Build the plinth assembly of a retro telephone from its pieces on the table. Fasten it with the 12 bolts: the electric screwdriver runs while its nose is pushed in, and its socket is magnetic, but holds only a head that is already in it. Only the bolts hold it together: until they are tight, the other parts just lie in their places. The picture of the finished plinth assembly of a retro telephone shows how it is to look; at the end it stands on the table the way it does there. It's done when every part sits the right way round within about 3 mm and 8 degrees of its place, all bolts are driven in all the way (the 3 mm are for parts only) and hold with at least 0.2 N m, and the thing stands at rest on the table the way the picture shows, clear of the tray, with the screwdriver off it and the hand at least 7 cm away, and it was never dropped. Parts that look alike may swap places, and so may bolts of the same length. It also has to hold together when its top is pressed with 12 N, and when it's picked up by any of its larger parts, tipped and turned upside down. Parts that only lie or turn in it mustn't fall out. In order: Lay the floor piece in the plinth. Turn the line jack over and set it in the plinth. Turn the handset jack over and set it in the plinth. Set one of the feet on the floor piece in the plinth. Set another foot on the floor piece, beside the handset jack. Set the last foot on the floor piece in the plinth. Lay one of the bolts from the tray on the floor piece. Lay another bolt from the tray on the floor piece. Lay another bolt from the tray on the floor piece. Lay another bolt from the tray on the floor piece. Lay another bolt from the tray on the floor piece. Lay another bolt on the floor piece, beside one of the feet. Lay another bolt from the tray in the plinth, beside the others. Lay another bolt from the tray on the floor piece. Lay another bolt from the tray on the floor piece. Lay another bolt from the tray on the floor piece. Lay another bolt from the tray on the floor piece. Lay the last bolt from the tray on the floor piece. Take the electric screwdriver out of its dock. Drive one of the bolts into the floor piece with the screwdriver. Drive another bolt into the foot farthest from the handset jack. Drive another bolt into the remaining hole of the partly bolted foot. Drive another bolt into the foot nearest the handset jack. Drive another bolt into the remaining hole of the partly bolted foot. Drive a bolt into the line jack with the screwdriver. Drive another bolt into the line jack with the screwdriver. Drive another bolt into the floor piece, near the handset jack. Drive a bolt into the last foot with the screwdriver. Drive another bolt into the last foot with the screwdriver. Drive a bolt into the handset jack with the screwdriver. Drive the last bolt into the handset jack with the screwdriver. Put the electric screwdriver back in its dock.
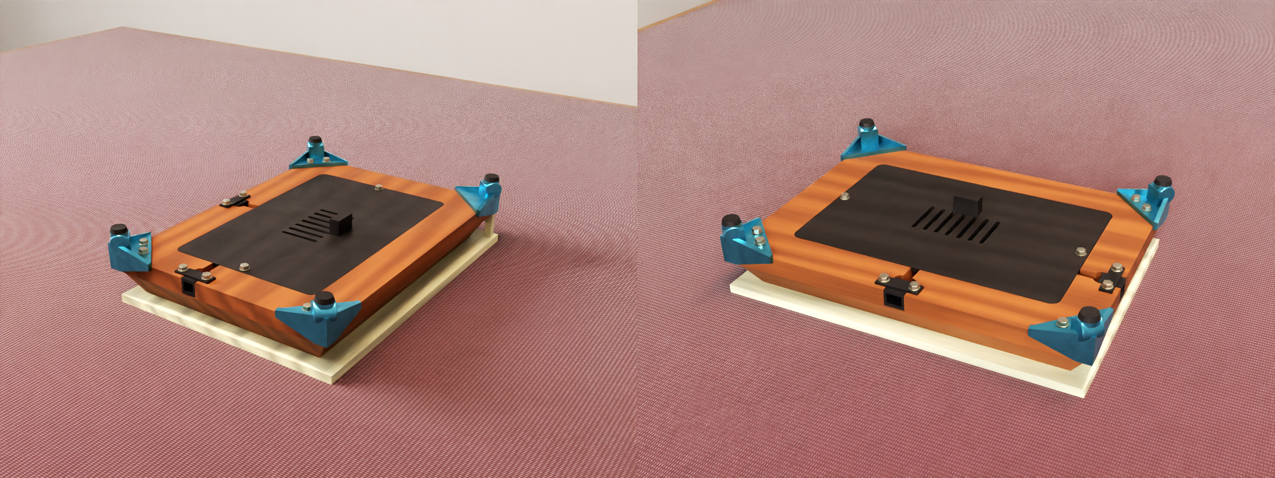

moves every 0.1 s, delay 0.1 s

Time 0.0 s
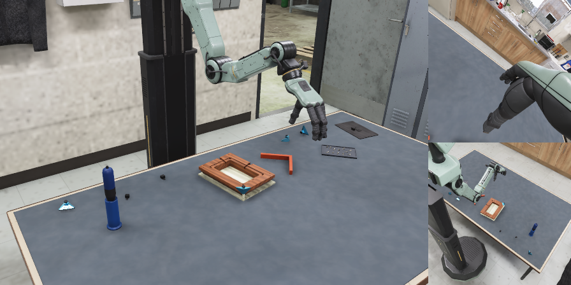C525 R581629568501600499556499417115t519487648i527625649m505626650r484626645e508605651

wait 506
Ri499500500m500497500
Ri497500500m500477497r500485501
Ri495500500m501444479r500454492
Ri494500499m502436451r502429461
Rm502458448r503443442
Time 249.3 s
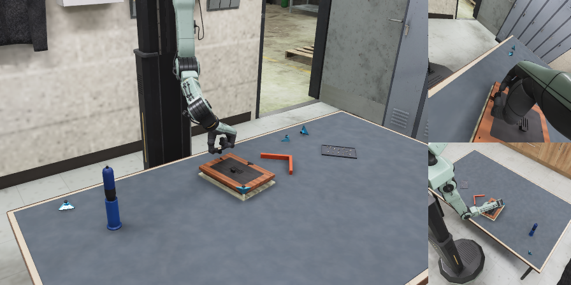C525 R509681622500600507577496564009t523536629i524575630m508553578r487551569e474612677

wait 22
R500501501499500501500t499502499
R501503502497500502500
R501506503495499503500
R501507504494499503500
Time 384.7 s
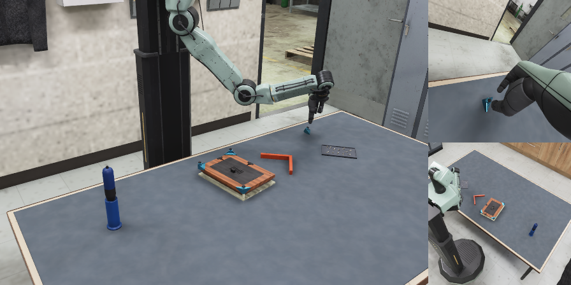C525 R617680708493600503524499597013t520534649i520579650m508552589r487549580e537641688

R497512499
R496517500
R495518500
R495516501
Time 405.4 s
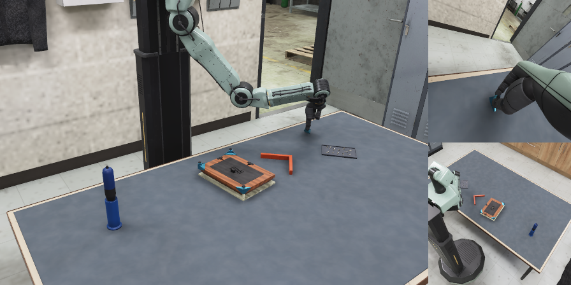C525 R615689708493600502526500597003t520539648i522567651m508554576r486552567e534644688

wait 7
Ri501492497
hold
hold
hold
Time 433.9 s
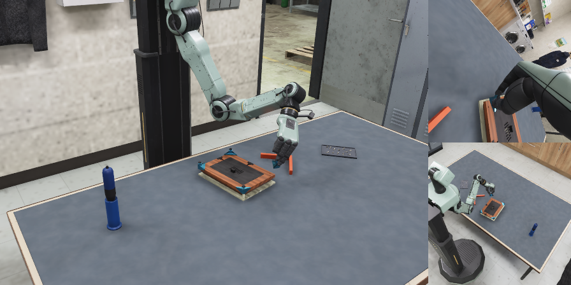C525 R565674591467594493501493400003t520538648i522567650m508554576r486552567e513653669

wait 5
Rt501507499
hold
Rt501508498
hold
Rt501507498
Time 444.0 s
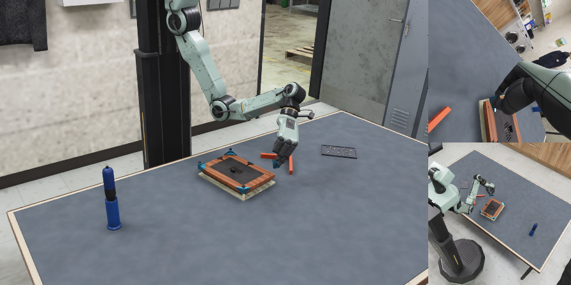C525 R565674591467594493501493400003t520539648i522567650m508554576r486552567e513653669

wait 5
Rt501507499
hold
hold
hold
hold
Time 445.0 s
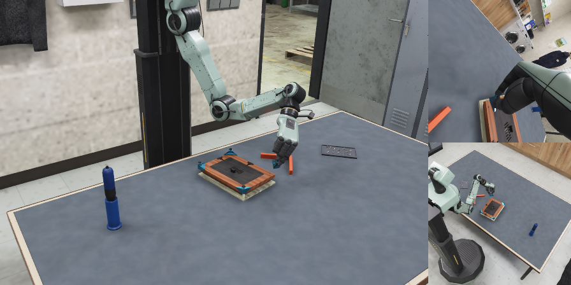C525 R565674591467594494501493400003t520539649i522567650m508554576r486552567e513653669

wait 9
Rt502508498
hold
hold
Rt501507498
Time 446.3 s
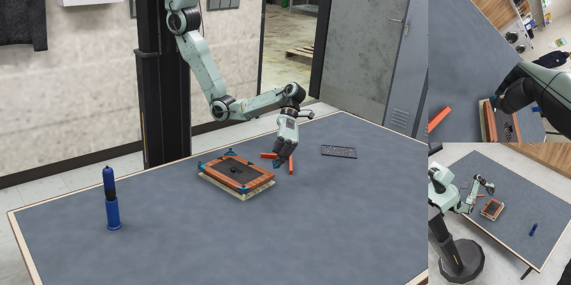C525 R565674591467594493501493400003t520539649i522567650m508554576r486552567e513653669

hold
hold
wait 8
R499503499
R497511499499501501500
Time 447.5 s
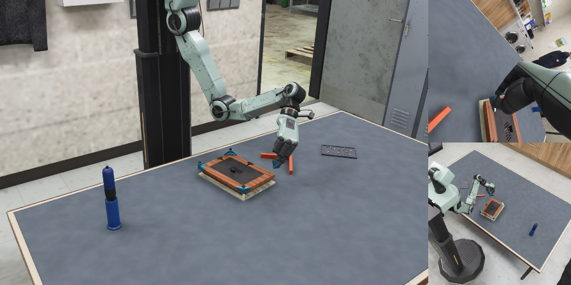C525 R565674591467594494501493400003t520539649i522567650m508554576r486552567e513653669

R496517500499502502500
R497516500499502502500
R498513500499502501500
R499510500
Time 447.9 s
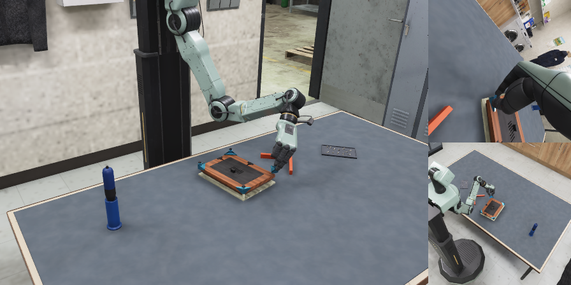C525 R564680591464593493499492400003t520539649i522567650m508554576r486552567e512654670

R500507500
R500504500
R499502500
R499501501
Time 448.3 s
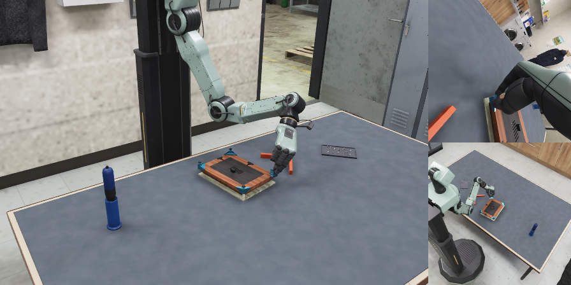C525 R564683591464593493498492400003t520539649i522567650m508554576r486552567e511654670

R498501502
R498501503
R498500502
R498500500
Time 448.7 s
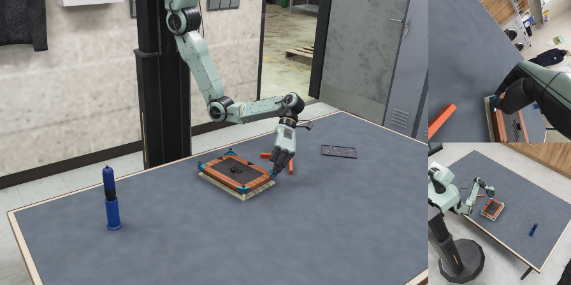C525 R563684591464593493498492400003t520539649i522567650m508554576r486552567e510655671

R497500498
R497500498
R498501498
hold
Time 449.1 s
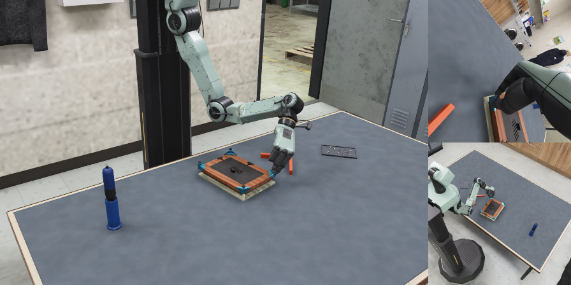C525 R562684591464593493498492400003t520539649i522567650m508554576r486552567e510655671

R499500500
hold
hold
hold
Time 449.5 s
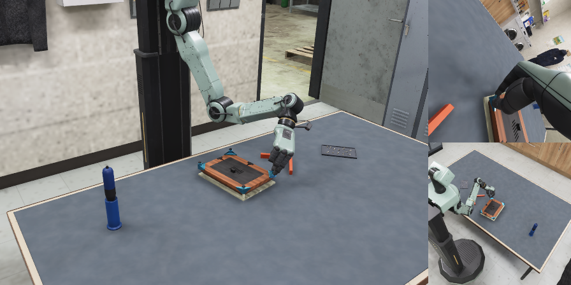C525 R562684591464593493498492400002t520539649i522567650m508554576r486552567e510655671

Rt500504499i500496499
Rt500499500i500499500
Ri500501500
Rt500499500
Rt500499500i500501500
Rt500499500i500501500
Rt500495500i499505499m500500501r500500501
Rt500493500i498512499m500501504r500498505
Rt500495500i498512499m500498508r500499506
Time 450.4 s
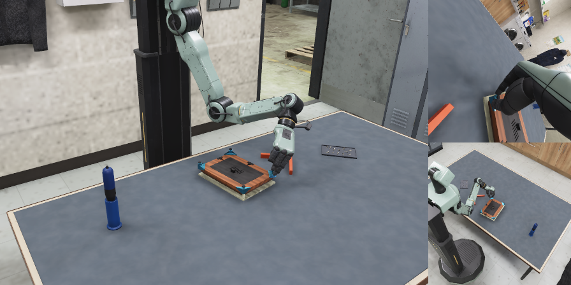C525 R562684591464593493498492400007t520536649i522570650m508554576r486552568e510655671

Rt500499500i499506500m500499505r500499506
Rt500502500i500500501m500497506r500499506
Ri500498500m500499505r501498505
R501497500t500502500i500498500r501499504
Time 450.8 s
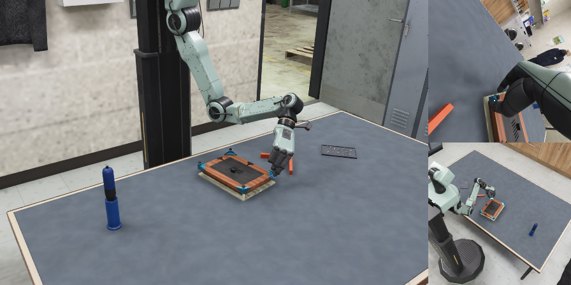C525 R562684591464593493498492400016t520532649i520581650m509552584r486550576e510655671

R501493500m499501502r500499502
R501488500m499501502
R499484501
R499482501
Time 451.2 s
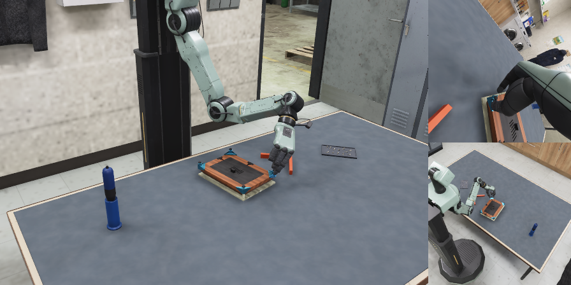C525 R562681591464593493498492400013t520533649i520579650m508552588r486548580e510655670

R498483500
R499488500
hold
R500499500
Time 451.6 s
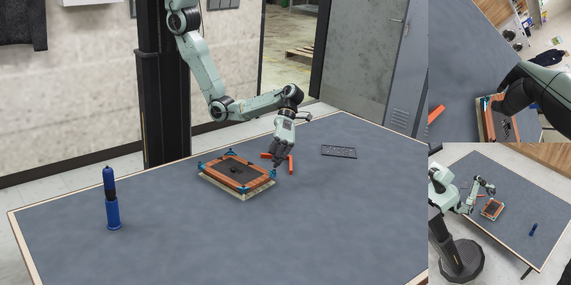C525 R562674591464593493498492400013t520533649i520579650m508552589r486548580e512654669

hold
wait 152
Rt500498501i500504501
Rt499486502i499517502
Rt500470502i499532501
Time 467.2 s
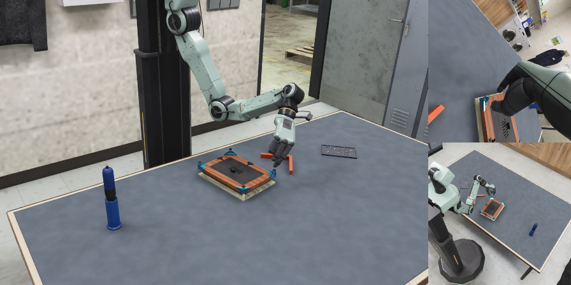C525 R562674591464593493498492400016t520532649i520582651m508552589r486548580e512654669

Rt500462499i499536498
Rt500469496i500527496
hold
Rt500493498
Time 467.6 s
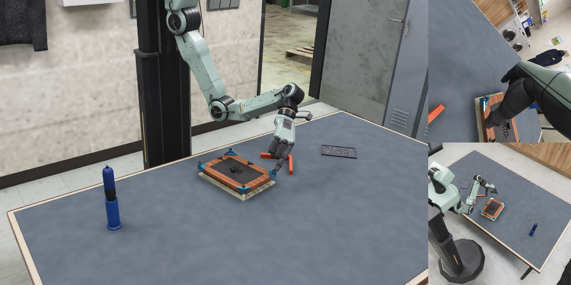C525 R562674591464593493498492400077t519491649i519623649m508552589r486548580e512654669

hold
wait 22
R500499500
R500494500
R500487500e500489500
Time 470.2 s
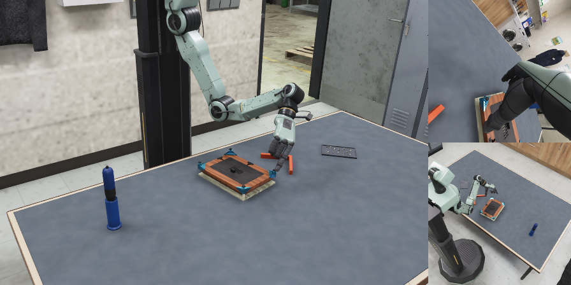C525 R562674591464593493498492400082t519487647i519625649m508552589r486548580e512654669

R500481500e499480501
R500476500e499473501
R499473500e499471501
R500470500e499467501
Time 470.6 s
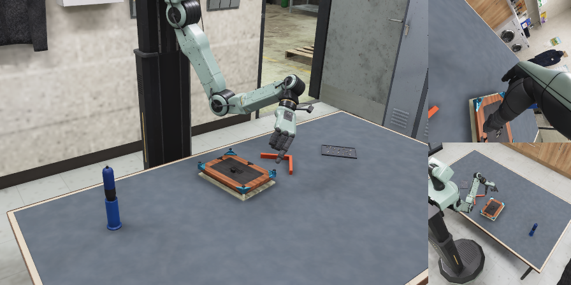C525 R562664591464593493498492400082t519487647i519625649m508552589r486548580e512647669

R500468500e498463502
R500467500e497459502
R500469500e496458503
R500474500e494458504
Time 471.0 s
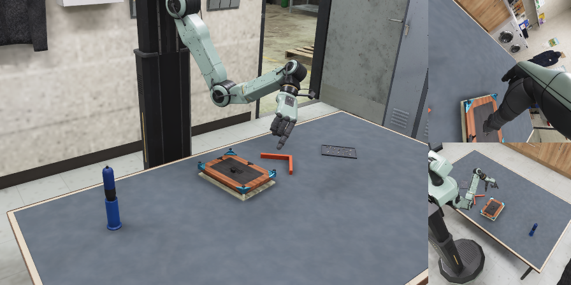C525 R562650591464593493498492400082t519487647i519625649m508552589r486548580e513636668

R500479500e493461505
R500484500e493466505
R500491500e493474505
Re494483504
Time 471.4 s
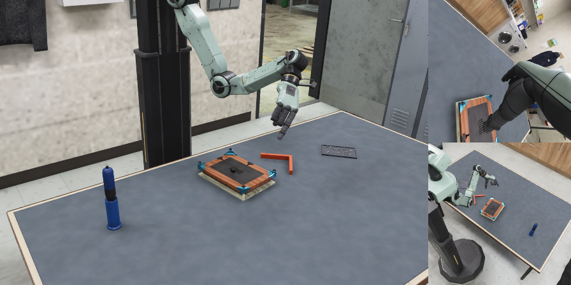C525 R562641591464593493498492400082t519487647i519625649m508552589r486548580e513626668

hold
hold
hold
hold
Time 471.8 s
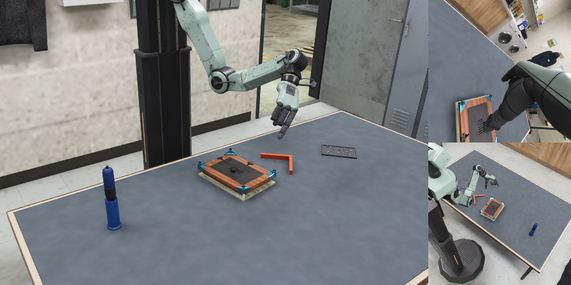C525 R562641591464593493498492400082t519487647i519625649m508552589r486548580e512621669

hold
R500499501 B500500503
R503500503500499500500 B500500508
R507500506500498500500 B500500515
R510500509500498501500 B500500522
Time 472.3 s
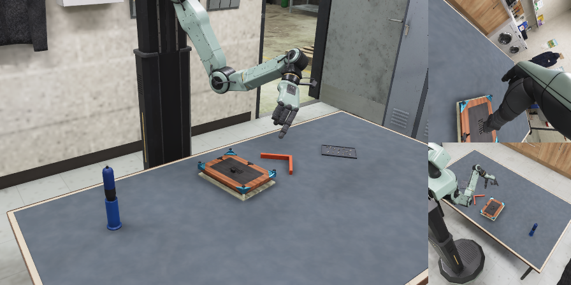C525 R563641593464593493499492400082t519487647i519625649m508552589r486548580e513622670

R512499511500497500500 B500500529
R512499512500497500500 B500500535
R511500512500497500500 B500500540
R510500511500497500500 B500500545
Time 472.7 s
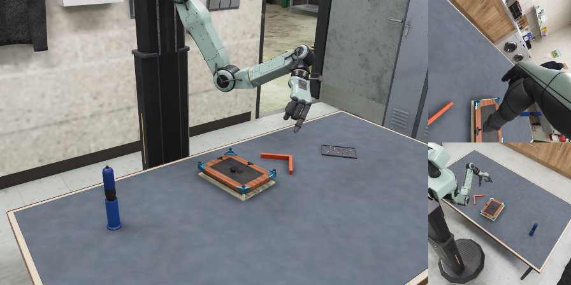C525 R578641607465593488512492401082t519487647i519625649m508552589r486548580e518621677

R509500511 B500500550
R507500511500498500500 B500500555
R506500511500497500500 B500500559
R505499510 B500500562
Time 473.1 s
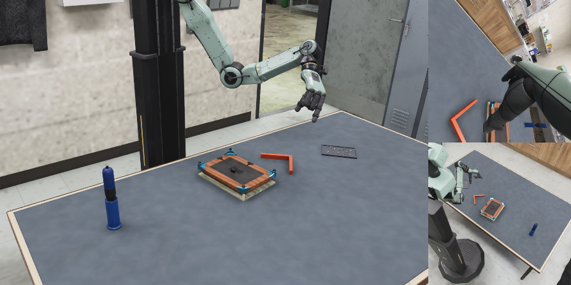C525 R596641631468593482530492405082t519487647i519625649m508552589r486548580e523621688

R504499508500499500500 B500500564
R503500506500499500500 B500500566
R502500506500499500500 B500500568
R501500505500499500500 B500500568
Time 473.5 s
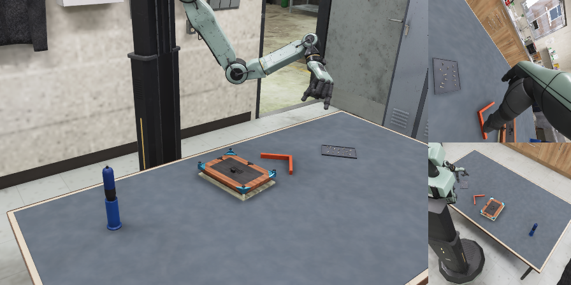C525 R611641664472593475550492414082t519487647i519625649m508552589r486548580e528621703

R501500503 B500500568
R500500500 B500500567
B500500566
R499499497 B500500563
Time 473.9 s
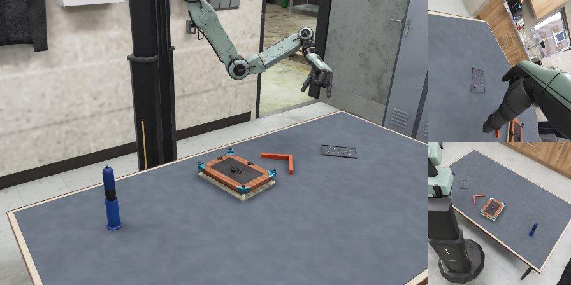C525 R618641698478593470568492427082t519487647i519625649m508552589r486548580e528621718

R500499495 B500500560
R500500493500501499500 B500500557
R500500492 B500500553
R500500491500502500500 B500500548
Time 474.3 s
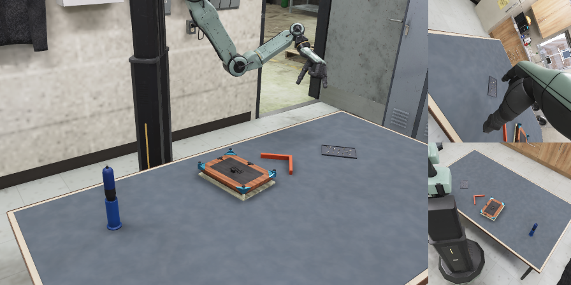C525 R619641726485593466580491440082t519487647i519625649m508552589r486548580e526621731

R501500489 B500500543
R502500488500502500500 B500500538
R502500487500503500500 B500500532
R502500486500503500500 B500500525
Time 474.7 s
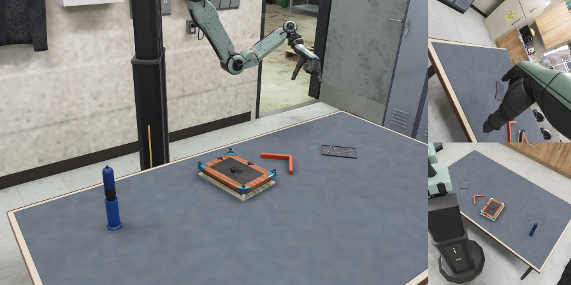C525 R617641744489593465586491449082t519487647i519625649m508552589r486548580e524621738

R503500485500503500500 B500500519
R503500484500503500500 B500500513
R503499484500503500500
R503500483500503500500 B504500501
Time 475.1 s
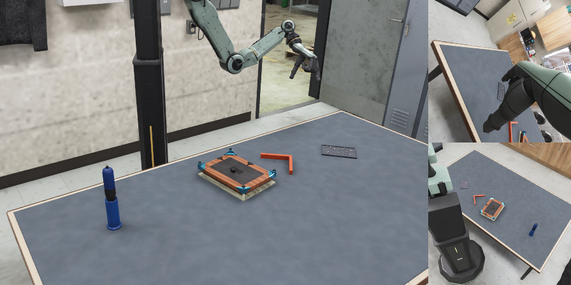C525 R616641747489593465586491450082t519487647i519625649m508552589r486548580e524621740

R503500486 B513500499
R503501492500501500500 B525500499
R504502496 B535500500
B543500500
